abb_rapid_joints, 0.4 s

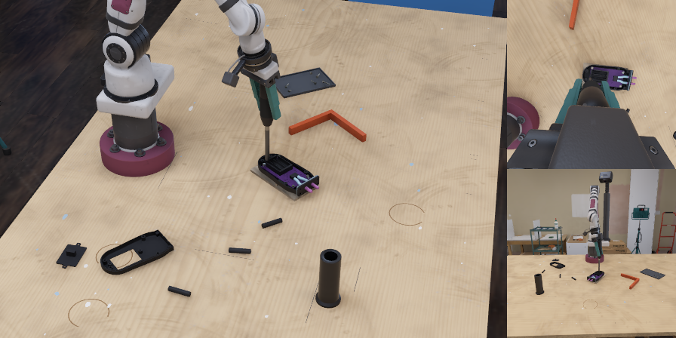R joints 7 7 130 10 45 -93, 309 19 165, 13 21 -97, 85 -52 0, 32. Camera 686 -1460 1160, -21 77 -60, 96 26 -1
MoveAbsJ [6.8,7.0,130.1,9.8,44.9,-93.2], vmax, fine, tool0;
g_MoveTo 32.0;

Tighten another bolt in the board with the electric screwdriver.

MoveAbsJ [9.8,6.1,131.0,10.4,46.0,-97.1], vmax, fine, tool0;
g_MoveTo 0.5;
